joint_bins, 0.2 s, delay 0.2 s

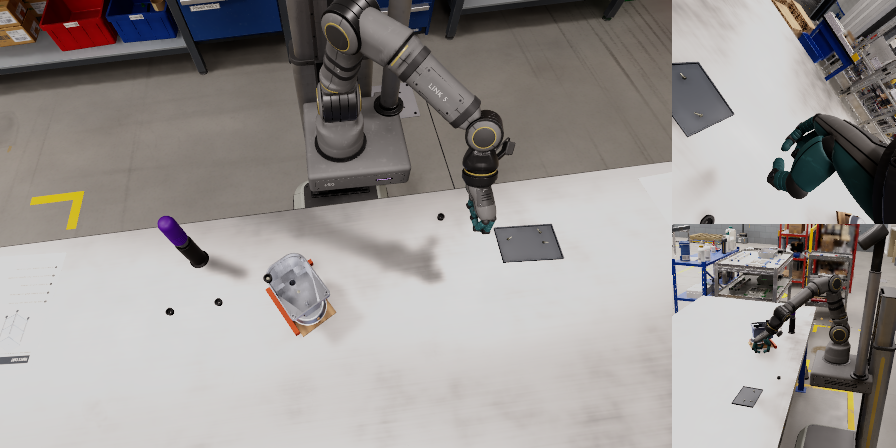R joints 0 11 47 109 -39 46 60, 402 265 136, -11 -6 -99, 98 13 -12, 5, tips 15 27 91, 15 53 92, 5 36 62. Torso joints 430. Base. Camera 757 -41 870, -46 0 -89, 9 100 -4

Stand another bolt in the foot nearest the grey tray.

104 152 114 118 94 118 147 17 128 128 128 128 128 128 128 128 128 128 128 128 128
